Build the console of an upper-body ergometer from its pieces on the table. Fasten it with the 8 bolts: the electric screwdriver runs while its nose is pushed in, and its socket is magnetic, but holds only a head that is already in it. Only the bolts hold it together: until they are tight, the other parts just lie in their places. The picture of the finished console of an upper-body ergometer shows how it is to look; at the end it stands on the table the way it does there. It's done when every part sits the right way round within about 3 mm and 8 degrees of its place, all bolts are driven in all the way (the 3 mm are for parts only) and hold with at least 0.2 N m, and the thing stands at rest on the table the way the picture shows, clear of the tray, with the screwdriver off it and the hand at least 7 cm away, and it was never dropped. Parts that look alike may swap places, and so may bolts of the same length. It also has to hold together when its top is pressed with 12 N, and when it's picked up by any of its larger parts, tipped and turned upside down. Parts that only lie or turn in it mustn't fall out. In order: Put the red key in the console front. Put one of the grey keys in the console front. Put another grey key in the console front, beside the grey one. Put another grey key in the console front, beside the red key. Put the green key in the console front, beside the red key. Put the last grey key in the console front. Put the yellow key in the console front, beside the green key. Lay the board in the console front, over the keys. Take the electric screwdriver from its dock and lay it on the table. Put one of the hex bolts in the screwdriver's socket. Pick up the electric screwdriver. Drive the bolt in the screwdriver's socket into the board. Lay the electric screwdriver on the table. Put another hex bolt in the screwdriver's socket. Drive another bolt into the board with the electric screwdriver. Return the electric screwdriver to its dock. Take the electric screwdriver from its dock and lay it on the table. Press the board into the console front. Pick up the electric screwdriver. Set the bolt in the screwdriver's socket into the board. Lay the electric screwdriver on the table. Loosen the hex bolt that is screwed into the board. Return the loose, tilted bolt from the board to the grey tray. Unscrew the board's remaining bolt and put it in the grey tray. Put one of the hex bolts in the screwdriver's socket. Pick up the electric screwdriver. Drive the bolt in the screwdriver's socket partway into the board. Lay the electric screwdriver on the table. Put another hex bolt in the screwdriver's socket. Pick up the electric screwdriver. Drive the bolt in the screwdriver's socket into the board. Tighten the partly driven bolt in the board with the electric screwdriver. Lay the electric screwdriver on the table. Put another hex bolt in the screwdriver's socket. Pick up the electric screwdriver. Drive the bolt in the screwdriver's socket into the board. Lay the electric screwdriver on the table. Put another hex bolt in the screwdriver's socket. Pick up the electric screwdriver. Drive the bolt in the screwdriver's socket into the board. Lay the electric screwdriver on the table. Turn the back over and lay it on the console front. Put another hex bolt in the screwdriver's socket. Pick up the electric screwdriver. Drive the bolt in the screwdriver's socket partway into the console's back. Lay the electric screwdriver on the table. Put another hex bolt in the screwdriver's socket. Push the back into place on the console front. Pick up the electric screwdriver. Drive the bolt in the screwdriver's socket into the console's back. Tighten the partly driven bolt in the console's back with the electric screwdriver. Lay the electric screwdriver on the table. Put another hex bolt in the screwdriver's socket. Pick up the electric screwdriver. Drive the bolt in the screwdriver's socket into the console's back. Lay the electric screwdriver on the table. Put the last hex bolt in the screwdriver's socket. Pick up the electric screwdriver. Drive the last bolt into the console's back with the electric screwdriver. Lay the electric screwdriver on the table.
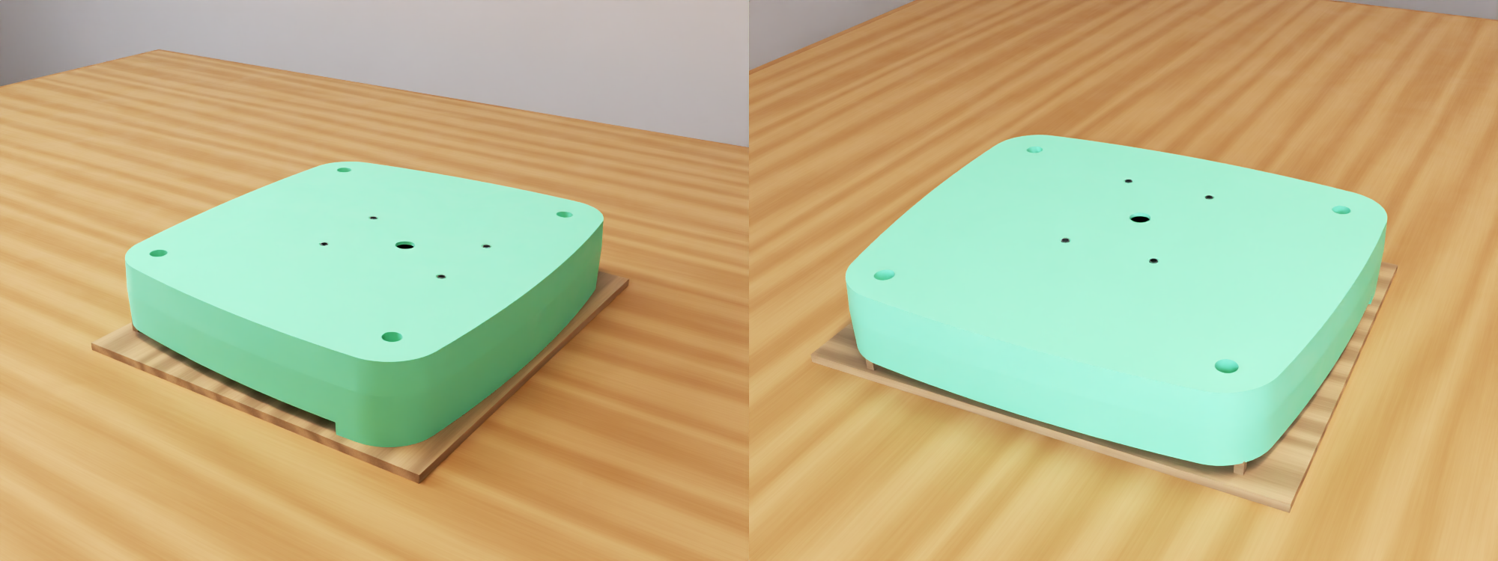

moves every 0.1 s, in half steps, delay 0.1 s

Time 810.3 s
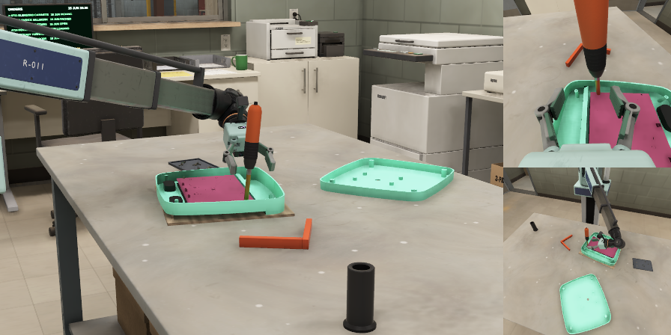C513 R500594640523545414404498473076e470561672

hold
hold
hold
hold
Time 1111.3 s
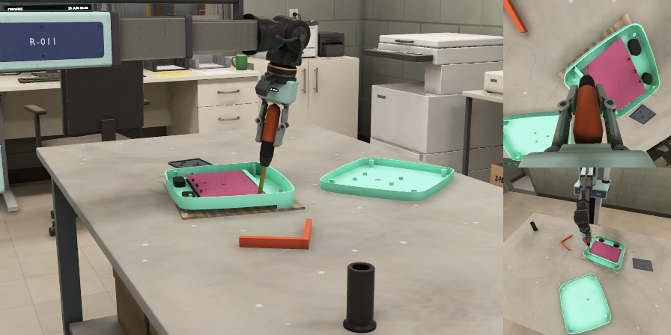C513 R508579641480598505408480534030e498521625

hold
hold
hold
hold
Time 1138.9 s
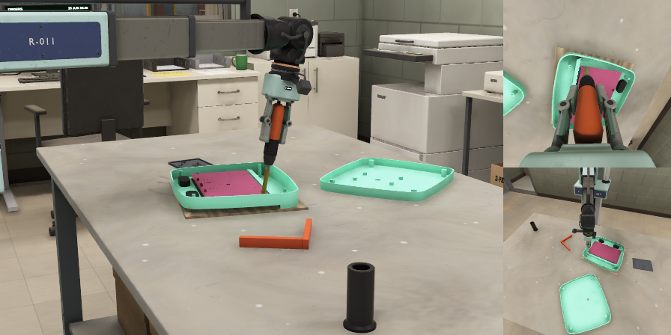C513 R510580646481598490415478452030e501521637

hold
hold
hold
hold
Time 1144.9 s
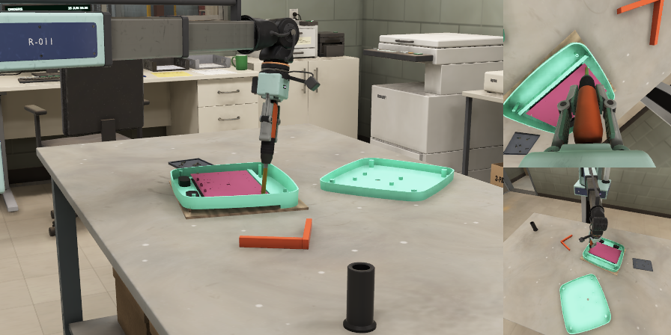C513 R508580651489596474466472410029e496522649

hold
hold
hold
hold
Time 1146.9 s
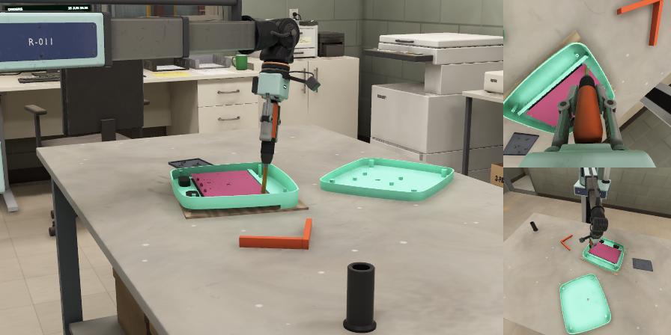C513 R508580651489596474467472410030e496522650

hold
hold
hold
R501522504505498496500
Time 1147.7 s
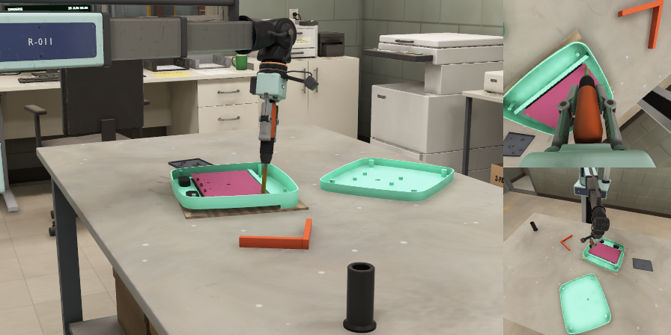C513 R507580652492596472473471408030e494522651

R491524510498468501500
R491524510499466503500
R494524511499468503500
R495524510499474503500
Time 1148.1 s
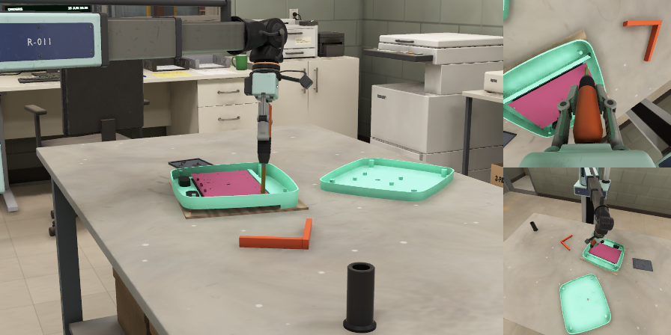C513 R505580653498595469490469405030e490523653

R497524508
hold
hold
hold
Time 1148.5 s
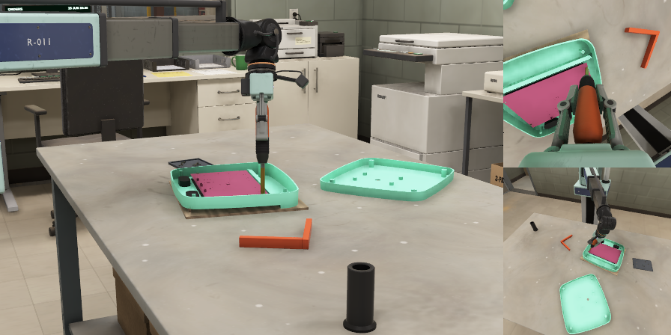C513 R505580654500595468499468405030e487523654

hold
R501522504
hold
hold
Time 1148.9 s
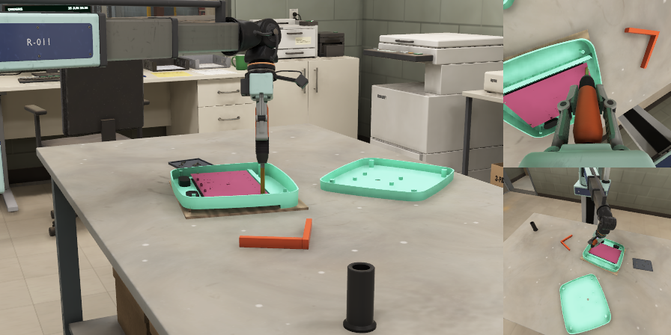C513 R504580654501595468499468405030e487523655

hold
hold
hold
R503522503503500503500
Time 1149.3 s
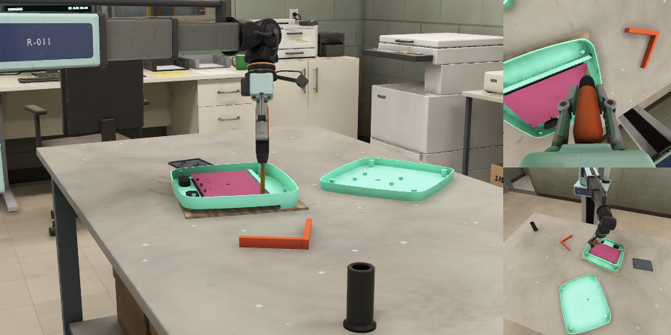C513 R505580654501595468499468405030e487523655

hold
R502526506
R503522503
hold
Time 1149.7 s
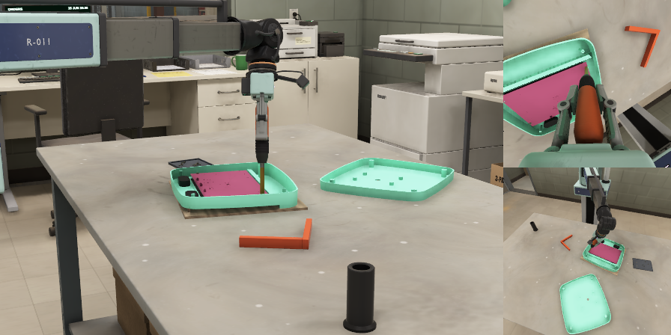C513 R504580654499595468499468405030e488523655

hold
hold
hold
hold
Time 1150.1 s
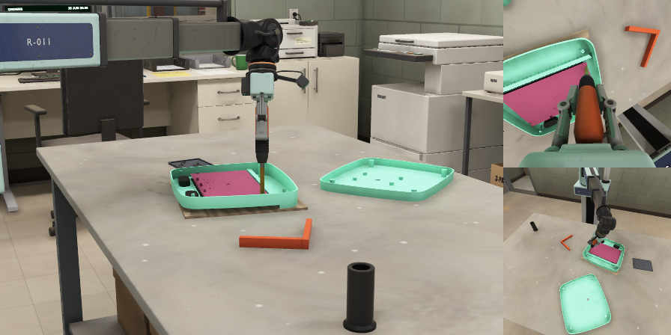C513 R504580654499595468499468405030e488523655

hold
hold
hold
hold
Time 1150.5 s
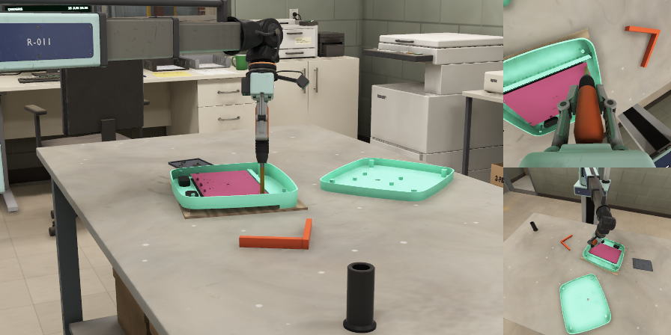C513 R504580654499595468499468405030e488523654

hold
hold
R505524507
hold
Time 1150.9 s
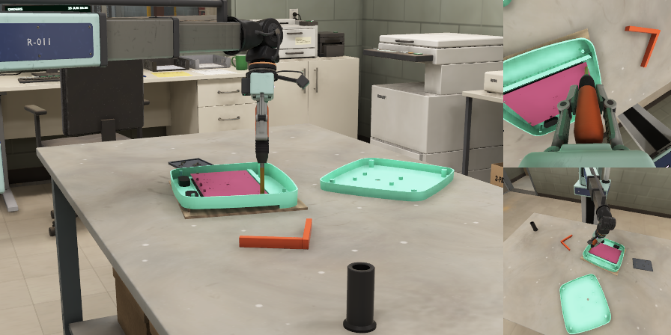C513 R504580654499595468499468405030e488523654

hold
hold
hold
hold
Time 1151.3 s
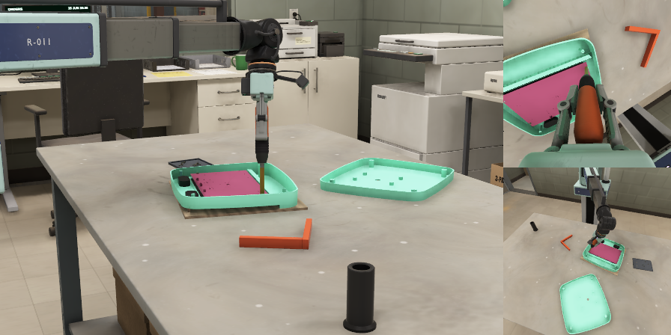C513 R504580654499595468499468405030e488523654

hold
hold
hold
hold
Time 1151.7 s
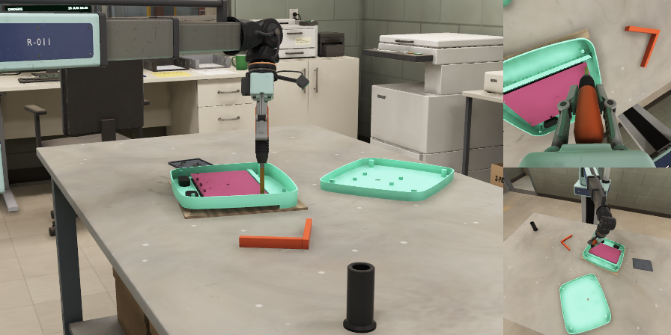C513 R504580654499595468499468405030e488523655

hold
hold
hold
R505524507500498500500
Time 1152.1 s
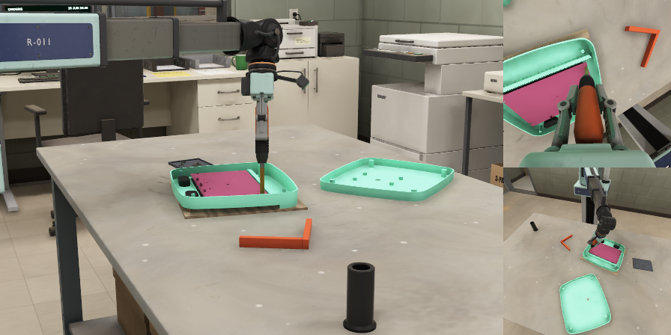C513 R504580654499595468499468405030e488523655

R504524511497498499500
hold
R505524513497500499500
R505524513495500498500
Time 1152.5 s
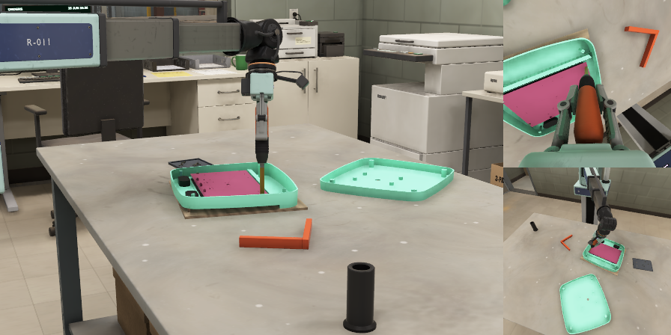C513 R504580654499594467499467406030e488524656

R504524516493500498500
R503526514
R503522507501500502500
hold
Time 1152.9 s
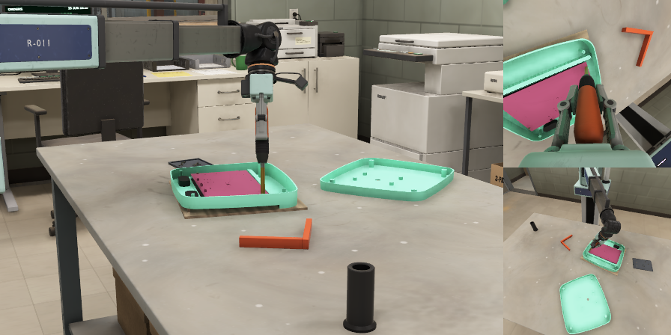C513 R504581656500592460499460408030e487525661

R503522501
hold
hold
hold
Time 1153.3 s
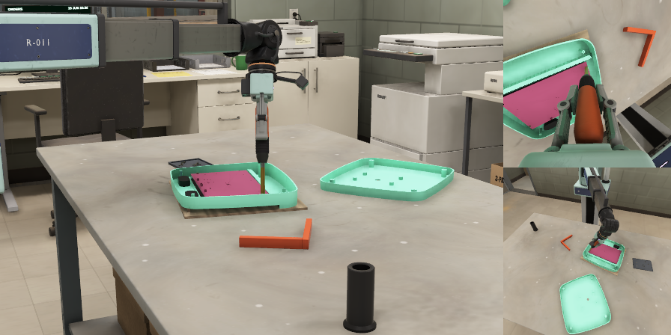C513 R504581655500593463499463407030e488524659

hold
hold
hold
hold
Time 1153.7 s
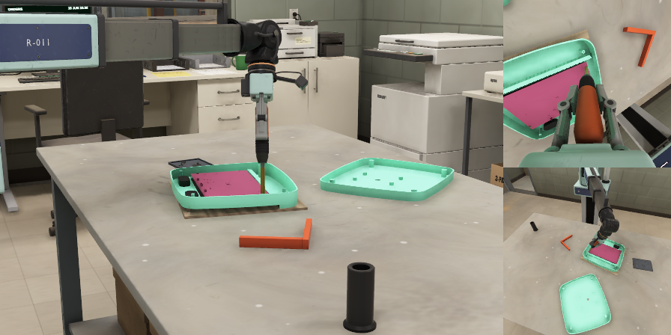C513 R504581655500593463499463407030e487524659

hold
hold
R504526509498500501500
hold
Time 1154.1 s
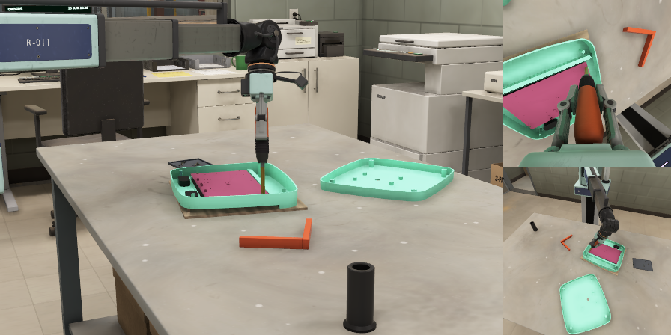C513 R504581655500593463499463407030e487524659

hold
hold
R506526509
hold
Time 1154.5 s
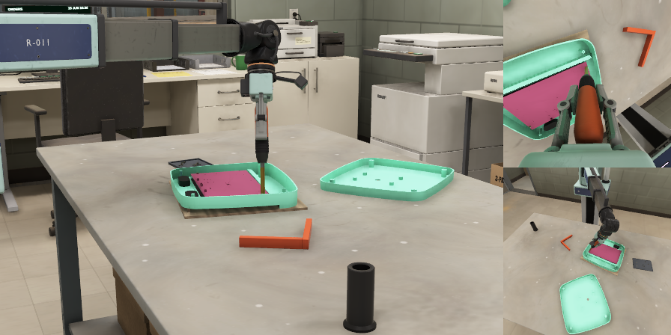C513 R504581655500593463499463407030e487525659

hold
hold
hold
hold
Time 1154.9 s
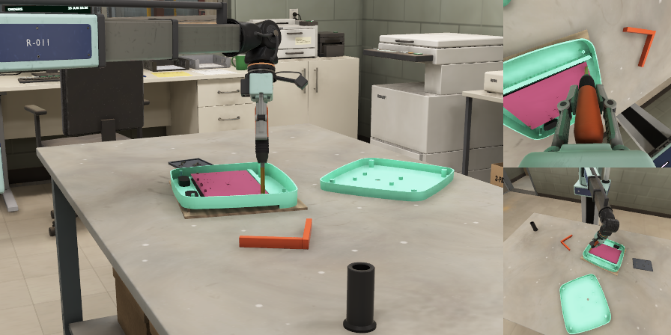C513 R504581655500593463499463407030e487524659

hold
hold
hold
hold
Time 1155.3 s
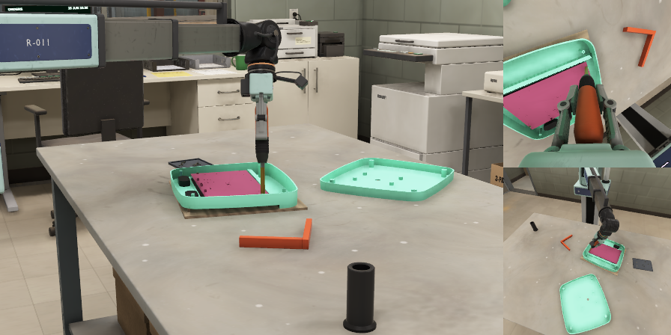C513 R504581655500593463499463407030e487524659

hold
hold
hold
R504524509
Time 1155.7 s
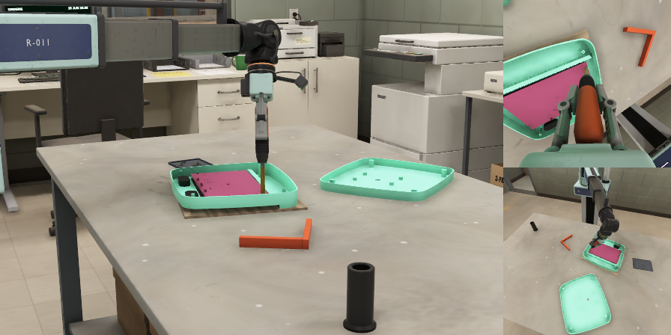C513 R504581655500593463499463407030e487524659

R504524511496498501500
R505524513494498500500
hold
R505524513494500500500
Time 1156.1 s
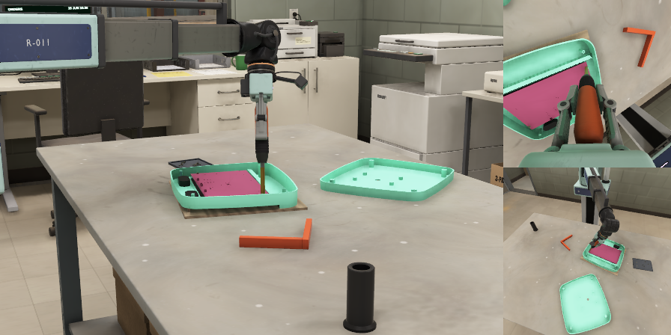C513 R504581656500593463499463407030e487525659

R506524515492500501500
hold
R506524515492500501500
hold
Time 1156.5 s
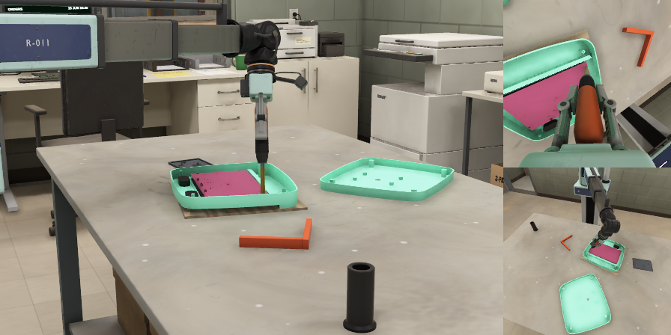C513 R504581656500592462499462408030e487525660

R505522513
hold
hold
hold
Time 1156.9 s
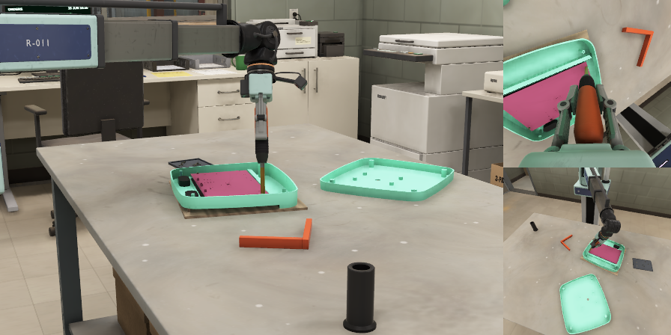C513 R504581656501592461499461408030e487525661

hold
hold
hold
hold
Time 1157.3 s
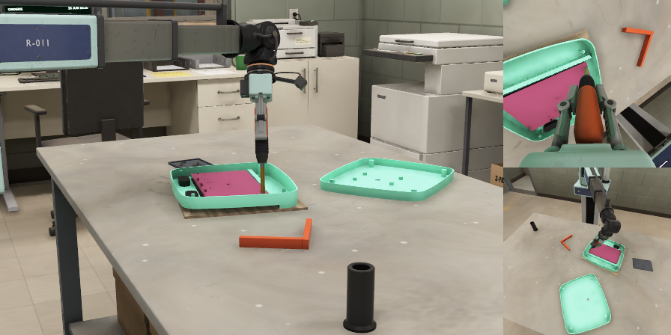C513 R504581656501592461499461408030e487525661

hold
hold
hold
hold
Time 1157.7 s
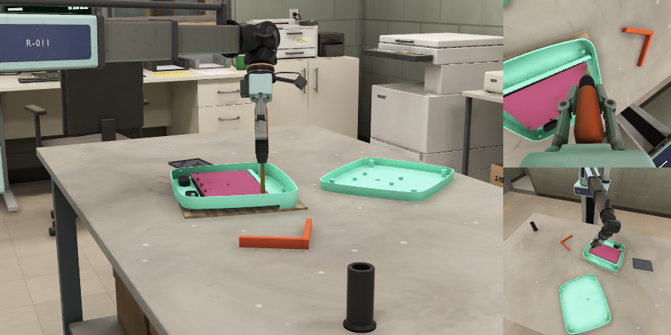C513 R504581656501592461499461408030e487525661

hold
hold
hold
hold
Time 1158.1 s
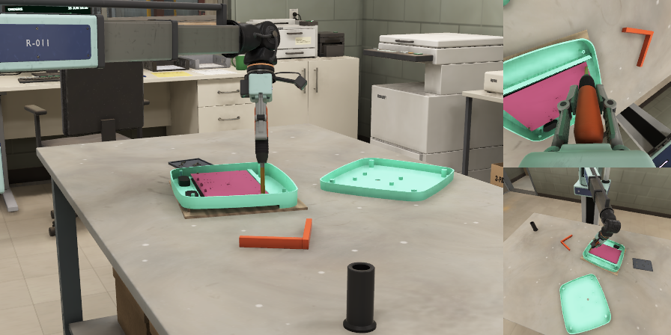C513 R504581656501592461499461408030e487525661

hold
hold
hold
hold
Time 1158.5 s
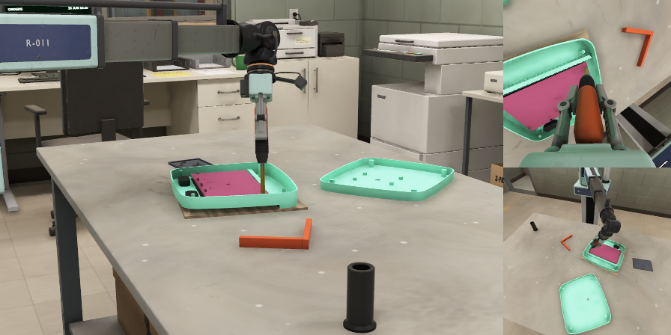C513 R504581656501592461499461408030e487525661

hold
hold
hold
hold
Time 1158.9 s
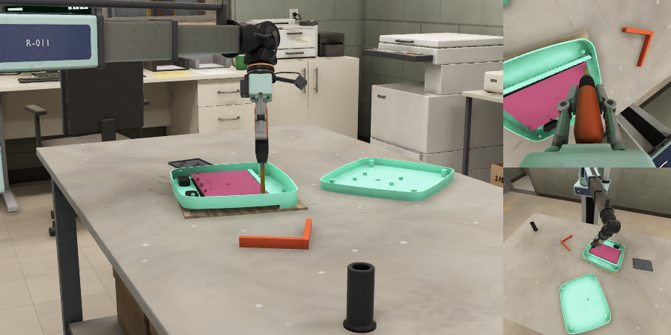C513 R504581656501592461499461408030e487525661

hold
hold
hold
R505522513
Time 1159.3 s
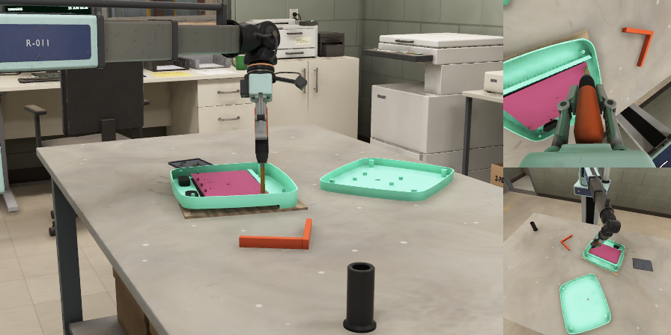C513 R504581656501592461499461408030e487525661

hold
R506524515492500501500
hold
R506522515490500502500
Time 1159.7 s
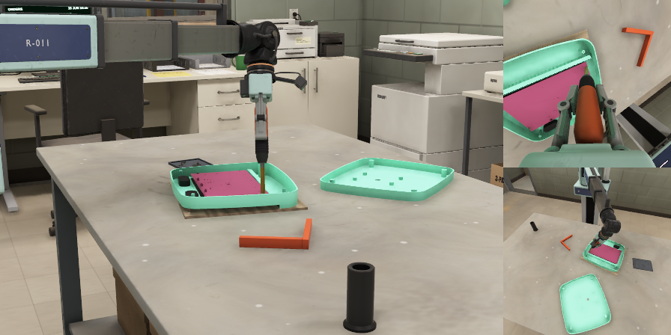C513 R504581656501592461499461408030e487525661

R506522515
R505524517
R505522517490500502500
hold
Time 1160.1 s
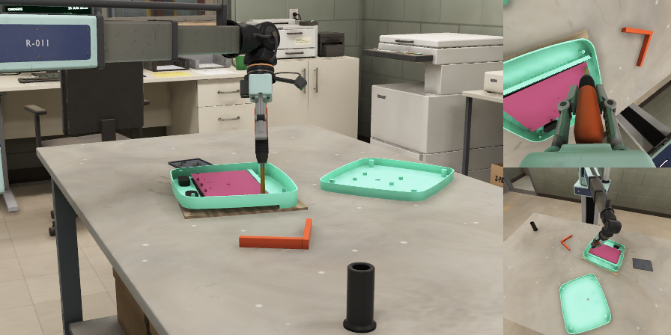C513 R504581656501592460498460408030e487526662

hold
R506522515
hold
hold
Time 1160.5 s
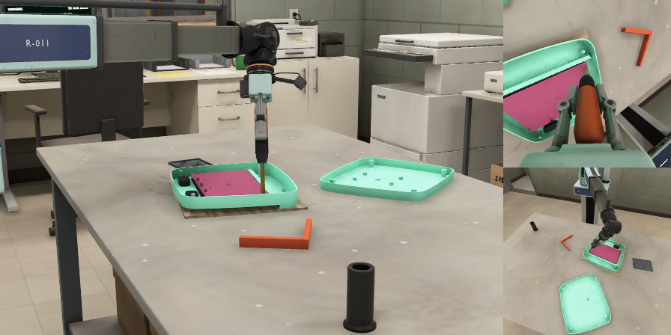C513 R504581657501591460498460409030e487526662

hold
hold
hold
hold
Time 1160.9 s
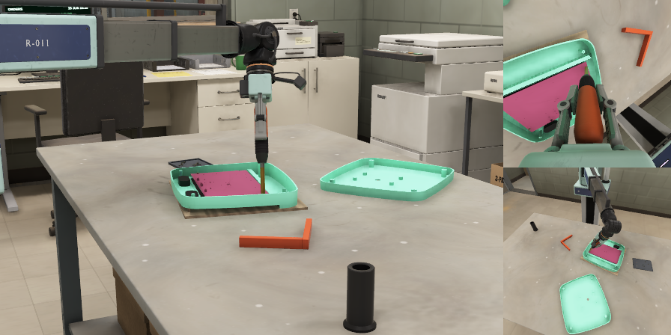C513 R504581657501592460498460408030e487526662

hold
hold
hold
hold
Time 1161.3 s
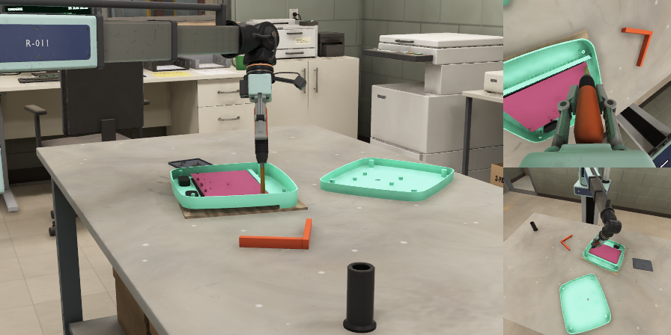C513 R504581657501592460498460408030e487526662

hold
hold
hold
hold
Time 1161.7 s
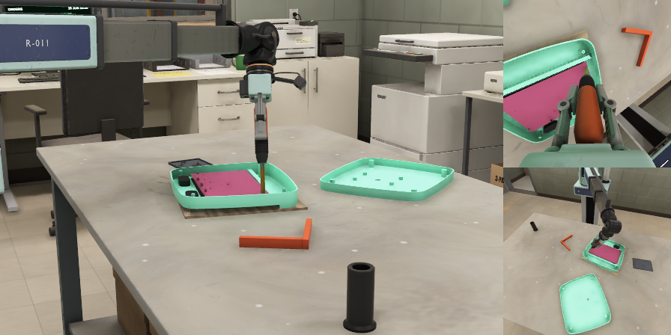C513 R504581657501592460498460408030e486526662

hold
hold
hold
hold
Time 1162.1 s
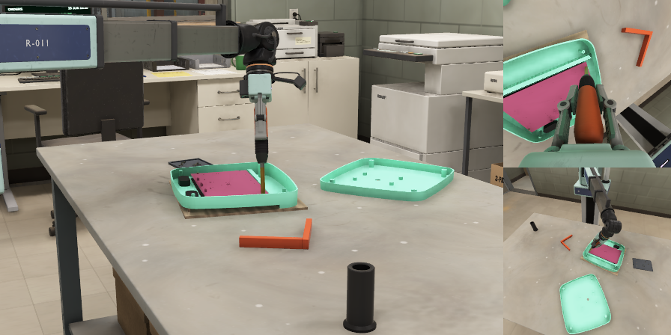C513 R504581657501592460498460408030e486526662

hold
hold
hold
hold
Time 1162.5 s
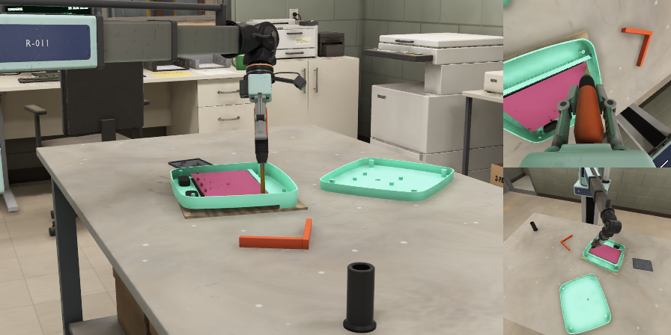C513 R504581657501592460498460408030e486526662

hold
hold
hold
hold
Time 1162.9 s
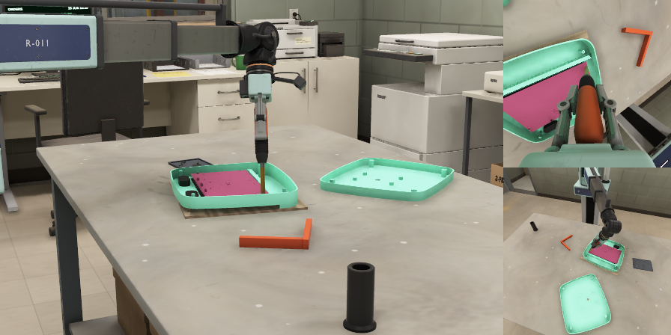C513 R504581657502592460498460408030e486526662

hold
hold
hold
hold
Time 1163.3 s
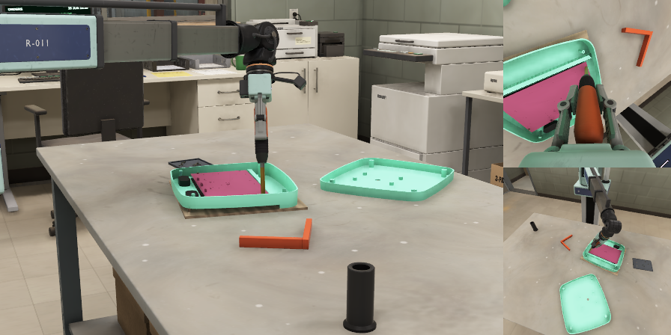C513 R504581657502592460498460408030e486526662

hold
hold
hold
hold
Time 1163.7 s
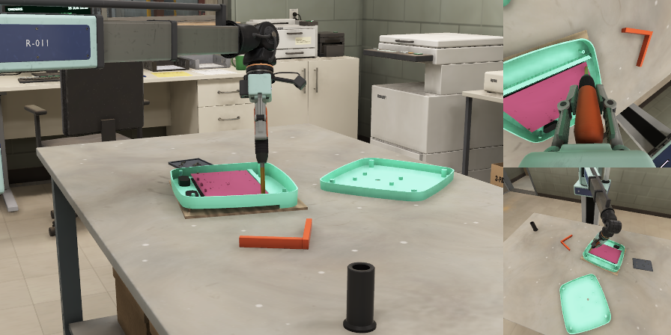C513 R504581657502592460498460408030e486526662

hold
hold
hold
hold
